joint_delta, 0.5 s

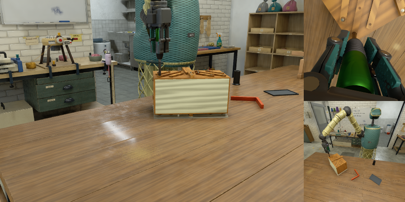R joints 144 14 -32 93 12 -52 40, 690 -609 287, -1 3 -100, 99 15 0, 29. Torso joints 626. Base. Camera 1552 -1230 387, -79 54 -29, 56 83 -1

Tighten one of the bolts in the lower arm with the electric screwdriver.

R497501501500500502500472 B500500500
